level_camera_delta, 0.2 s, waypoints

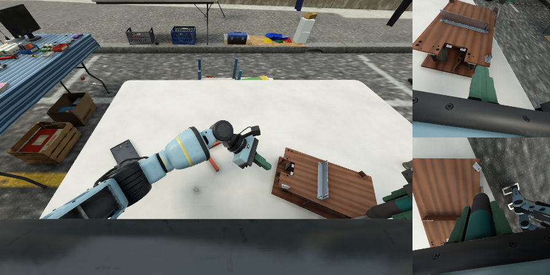R 470 394 89, 3 100 -3, -22 -3 -98, 32. L 215 473 245, 81 47 -36, -41 0 -91, 0. Base. Camera 612, 0 78 62, 100 0 0

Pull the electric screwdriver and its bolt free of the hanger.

R509499510503495498468 L500501500499500500501 B500500500
